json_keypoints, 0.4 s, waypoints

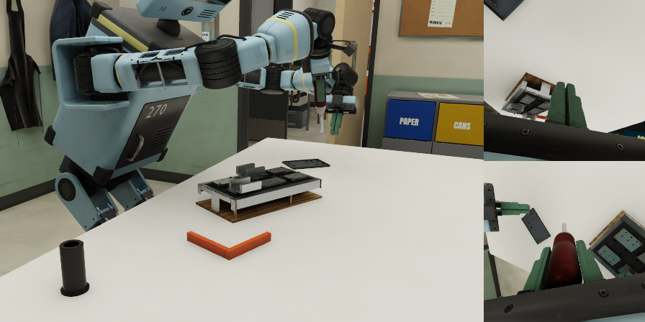R 562 104 291, 0 43 -90, 33 -85 -41, 34. L 573 303 148, 0 -53 -85, 100 -6 4, 2. Base. Camera 851 -1163 422, -37 89 -25, 92 39 2
{"right": {"points": [562.0, 52.3, 399.2, 552.7, 127.0, 301.9, 570.6, 81.5, 280.1]}, "left": {"points": [573.2, 366.9, 249.9, 583.7, 302.3, 148.8, 561.9, 303.7, 148.0]}, "base": [0.0, 0.0, 0.000]}

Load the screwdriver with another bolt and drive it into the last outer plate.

{"right": {"points": [579.3, 76.8, 387.0, 575.8, 160.9, 300.9, 582.7, 146.0, 288.5]}, "left": {"points": [580.4, 353.7, 270.3, 590.3, 279.1, 176.2, 570.3, 279.2, 176.2]}, "base": [0.0, 0.1, 0.000]}
